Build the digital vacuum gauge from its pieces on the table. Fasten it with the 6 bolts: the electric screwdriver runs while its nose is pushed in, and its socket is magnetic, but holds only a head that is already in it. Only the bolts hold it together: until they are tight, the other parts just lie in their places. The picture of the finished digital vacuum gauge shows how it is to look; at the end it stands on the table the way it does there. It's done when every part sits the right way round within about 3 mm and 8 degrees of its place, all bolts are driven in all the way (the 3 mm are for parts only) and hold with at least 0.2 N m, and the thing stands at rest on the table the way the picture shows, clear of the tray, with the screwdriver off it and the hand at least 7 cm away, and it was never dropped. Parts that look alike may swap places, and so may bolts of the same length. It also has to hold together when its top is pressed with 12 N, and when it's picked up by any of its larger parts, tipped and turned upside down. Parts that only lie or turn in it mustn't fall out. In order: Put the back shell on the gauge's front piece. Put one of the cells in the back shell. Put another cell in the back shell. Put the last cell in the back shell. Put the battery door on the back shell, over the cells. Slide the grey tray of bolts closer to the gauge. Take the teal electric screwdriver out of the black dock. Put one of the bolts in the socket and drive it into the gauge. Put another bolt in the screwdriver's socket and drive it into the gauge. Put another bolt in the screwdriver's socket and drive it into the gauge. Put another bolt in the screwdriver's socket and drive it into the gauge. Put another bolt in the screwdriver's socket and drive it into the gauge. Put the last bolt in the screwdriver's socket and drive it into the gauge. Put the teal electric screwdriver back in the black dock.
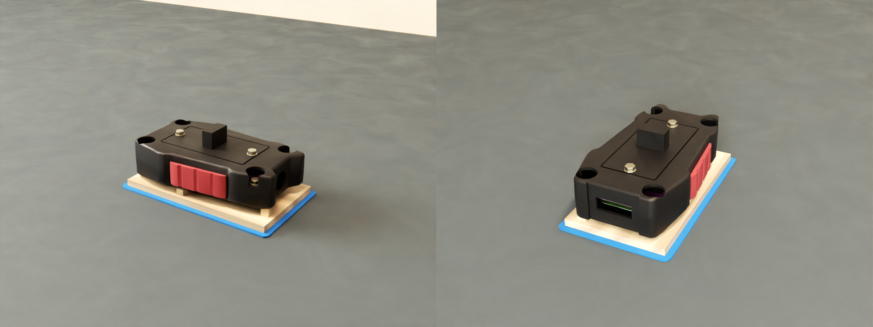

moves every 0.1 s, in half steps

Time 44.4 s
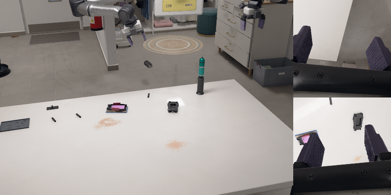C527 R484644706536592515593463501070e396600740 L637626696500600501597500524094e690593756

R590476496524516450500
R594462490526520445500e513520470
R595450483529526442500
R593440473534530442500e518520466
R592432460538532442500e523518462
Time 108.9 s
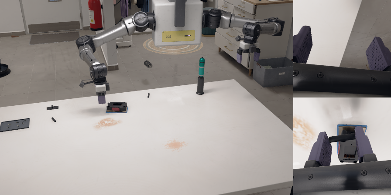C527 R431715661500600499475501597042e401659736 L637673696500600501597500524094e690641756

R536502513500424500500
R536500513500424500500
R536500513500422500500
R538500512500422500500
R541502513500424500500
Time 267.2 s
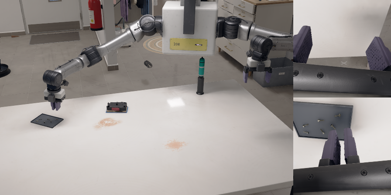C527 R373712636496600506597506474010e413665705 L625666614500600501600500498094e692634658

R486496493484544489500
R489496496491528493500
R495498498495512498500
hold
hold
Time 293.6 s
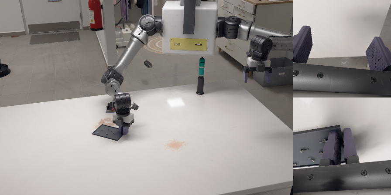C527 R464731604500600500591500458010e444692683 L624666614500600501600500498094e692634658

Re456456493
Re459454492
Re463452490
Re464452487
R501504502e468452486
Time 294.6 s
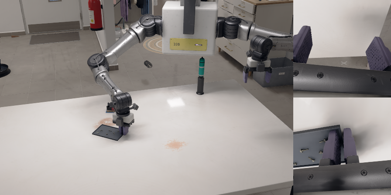C527 R464731604500600500591500458009e428667675 L624666614500600501600500498094e692634658

hold
hold
hold
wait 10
R501504502500500500540
R504490505500494500540
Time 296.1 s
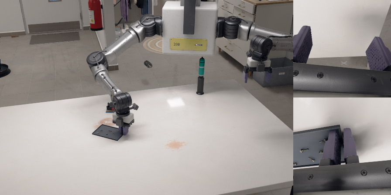C527 R464731604500600500591500458009e427663674 L625666614500600501600500498094e692634658

R512466508502488499540
R527446508502468499540
R543436509504442498540e496468486
R552438514504426498540
R552444514506422499532
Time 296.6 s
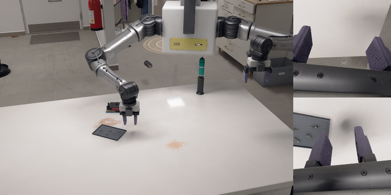C527 R474717608500600503600500503045e426657672 L625666614500600501600500498094e692634658

R548454514507420501500
R545458513505420502500
R544460516505420502500
R541462515505422502500e510474474
R541462515505422502500
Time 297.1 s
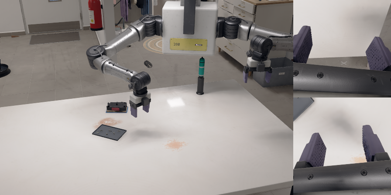C527 R485706612494600506572500570064e428652666 L625666614500600501600500498094e692634658

R539462514504422505500
R538462512502420506500
R538466512502420506500
R538466512502422506500
R537466510502422504500e516472478
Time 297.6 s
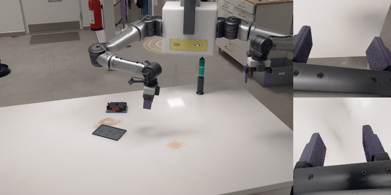C527 R495696615487599500506500600064e432646659 L625666614500600501600500498094e692634658

R539464509500420504500
R539462509500420504500
R540464511500422504500
R540464511498422505500
R542464510495422504500
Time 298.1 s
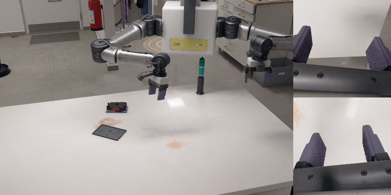C527 R506686618486598488437500578064e436639654 L625666614500600501600500498094e692634658

R544462511497420503500
R546460510497420503500e515466485
R549460512496422502500
R549458513494422501500
R549458518496420500500
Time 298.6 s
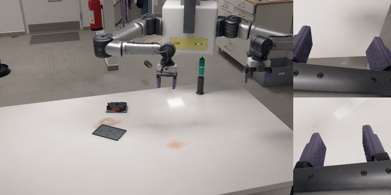C527 R519675621497597477401501514064e440631650 L625666614500600501600500498094e692633658

R552452519496422500500
R554450518496424500500
R548458514496438500500
R538474512497458499500
R524488509499478498500
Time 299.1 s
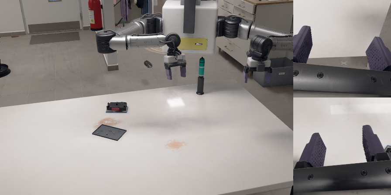C527 R531665625511596476408500461064e445625647 L625666614500600501600500498094e692633658

R511496504500490500500
R503498501500498500500
hold
hold
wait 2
B497499504
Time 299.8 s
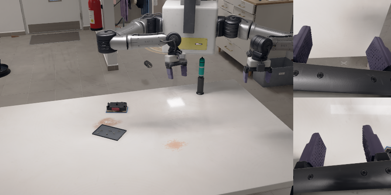C527 R531664626511596476409500459064e445625646 L625666614500600501600500499094e692633658

B490496513
B480492525
B470488537
B460485548
B451483558
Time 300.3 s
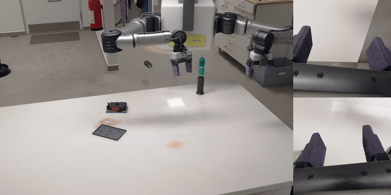C527 R541664638514596478415500448064e452625648 L635666638500600501599500511094e695633685

R499502503 B444483565
B439485571
B435488574
B433491574
B434494573
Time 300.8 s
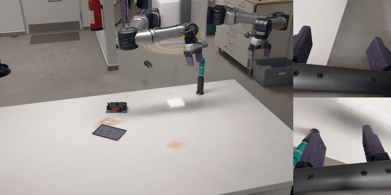C527 R560665673520596482432500427064e471625658 L651666698500600501593500537094e696633757

B438498569
B444502564
B451504556
B460505547
B470505536
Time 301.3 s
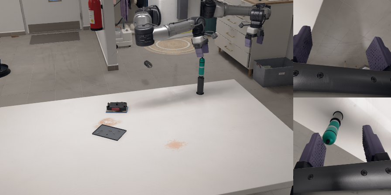C527 R575665706523597487449500414064e491625672 L658666749500600501583500556094e689633820

B480504524
B491503511
hold
hold
hold
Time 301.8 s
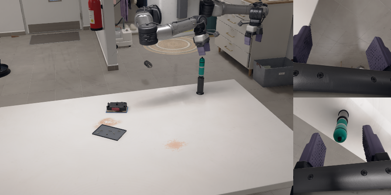C527 R577664709523596487451500413064e496625675 L659666755500600500581500558094e687633831

hold
hold
hold
hold
hold
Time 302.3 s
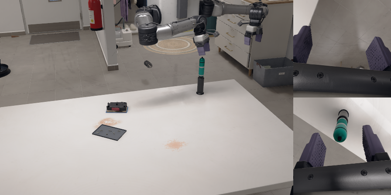C527 R577665710523596487451500413064e496625675 L659666756500600501581500558094e687633831

hold
hold
hold
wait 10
R499514507
R496532517
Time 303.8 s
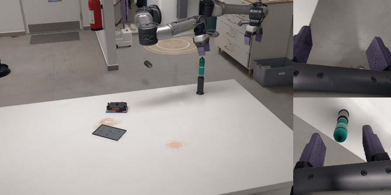C527 R577666710523596487451500413064e496625675 L659666756500600501581500558094e687633831

R495550519
R497556514
R497560508
R497558503
R498548501
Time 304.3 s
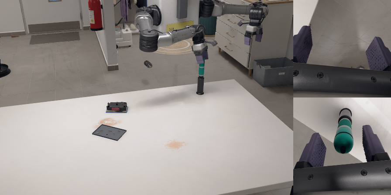C527 R576680713523596488451500413064e497634676 L659666756500600501581500558094e687633831

R499534498
R499522498
R498516496
R499510498
hold
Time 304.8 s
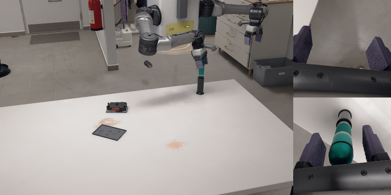C527 R576686713523596488451500413064e496638676 L659666756500600501581500558094e687633831

R500500500
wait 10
R500500500500500500460
R500500500500500500460
R500500500500500500460
hold
hold
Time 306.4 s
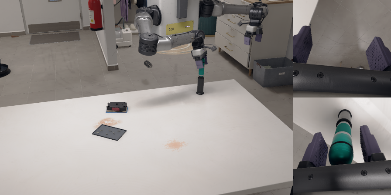C527 R576686713523596487451500413052e496638676 L659666756500600501581500558094e687633831

R500500500500500500460
R500500500500500500460
R500500500500500500461
hold
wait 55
R500498500
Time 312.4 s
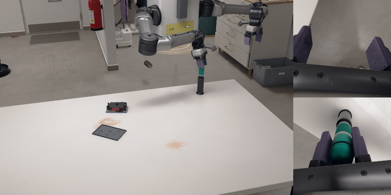C527 R576686713523596488451501413032e496638676 L659666756500600501581500558094e687633831

R498486501
R498470501
R498452501
R500436500
R503418501
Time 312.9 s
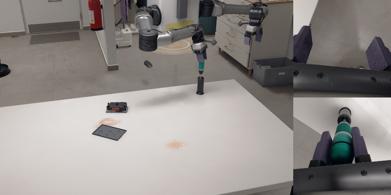C527 R576675713523596487451500413032e496633676 L659666756500600501581500558094e687633831

R504402500
R509396492500502500500
R513400479500506500500
R523430453500512500500
R534466428500518500500
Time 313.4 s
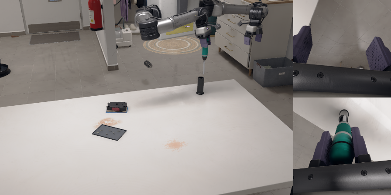C527 R580653706522597486446500416032e497618676 L659666756500600501581500558094e687633831

R539498415500522500500
R540514413499522498500
R531518425499516498500
R520514446497510499500
R509508470
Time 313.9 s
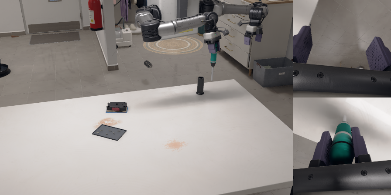C527 R588656688520596483434500425032e500620676 L659666756500600501581500558094e687633831

hold
hold
R500498500
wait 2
B500499499
B501499496
B503500492
